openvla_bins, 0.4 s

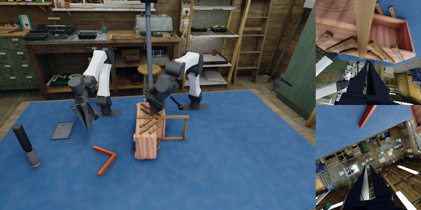R -313 106 858, 31 75 -59, 95 -30 11, 12. L -27 43 933, -68 62 39, 3 56 -83, 6. Camera 744, 2 -83 -55

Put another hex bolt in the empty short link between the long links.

78 145 149 173 208 152 40 125 130 129 126 127 128 0
